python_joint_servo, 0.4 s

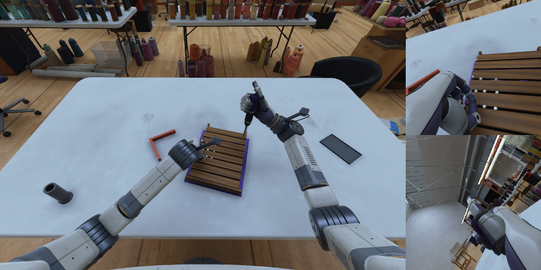R joints 27 20 -11 71 134 -59 -8, 613 -133 262, -19 94 27, 96 13 24, 0, tips 66 96 78, 21 39 80, 5 38 77, -11 36 73, -29 45 71. L joints 22 13 -45 106 0 -78 69, 528 2 54, 8 -34 -94, -97 -24 0, 0, tips 18 -41 106, 20 -52 107, 7 -45 62, -10 -43 56, -22 -42 51. Torso joints 700. Base. Head 0 49. Camera 128 0 648, 65 0 -76, 0 -100 0
right.servo_j([0.464, 0.347, -0.195, 1.239, 2.340, -1.038, -0.146])
right.gripper.move(0.000)
right.move_thumb(0.066, 0.096, 0.078)
right.move_index(0.021, 0.039, 0.080)
right.move_middle(0.005, 0.038, 0.077)
right.move_ring(-0.011, 0.036, 0.073)
right.move_little(-0.029, 0.045, 0.071)
left.servo_j([0.376, 0.220, -0.781, 1.843, -0.005, -1.364, 1.209])
left.gripper.move(0.000)
left.move_thumb(0.018, -0.041, 0.106)
left.move_index(0.020, -0.052, 0.107)
left.move_middle(0.007, -0.045, 0.062)
left.move_ring(-0.010, -0.043, 0.056)
left.move_little(-0.022, -0.042, 0.051)
torso.move(0.700)
base.move(0.000, 0.000, 0.000)
head.move(0.001, 0.862)

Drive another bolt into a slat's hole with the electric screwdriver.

right.servo_j([0.466, 0.282, -0.234, 1.278, 2.287, -0.962, -0.144])
right.move_thumb(0.064, 0.096, 0.080)
right.move_index(0.021, 0.039, 0.076)
right.move_middle(0.005, 0.039, 0.070)
right.move_ring(-0.011, 0.037, 0.066)
right.move_little(-0.029, 0.044, 0.069)
left.servo_j([0.375, 0.220, -0.782, 1.843, -0.006, -1.364, 1.210])
left.move_thumb(0.019, -0.046, 0.103)
left.move_index(0.020, -0.048, 0.105)
left.move_little(-0.021, -0.041, 0.051)
head.move(0.004, 0.862)
